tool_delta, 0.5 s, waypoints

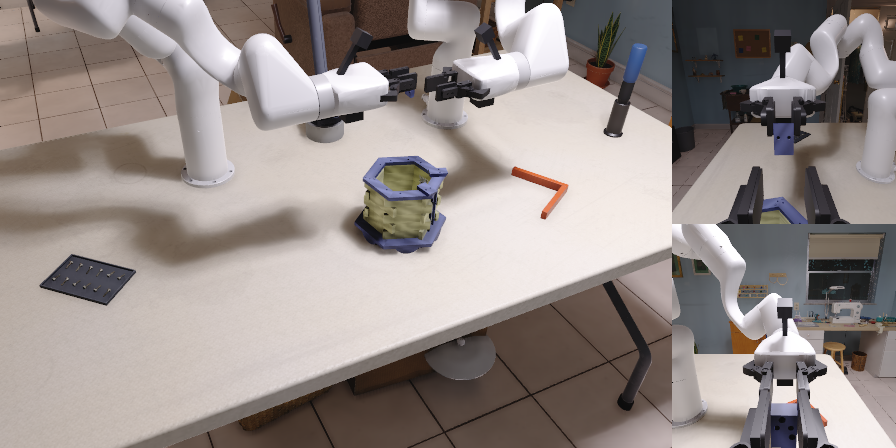R 118 487 1050, 91 0 42, 42 0 -91, 20. L 202 519 1088, -91 0 -41, -41 0 91, 32. Camera 1572, 0 62 79, 100 0 0

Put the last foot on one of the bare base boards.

R501502500499500500490 L499498547500500499500
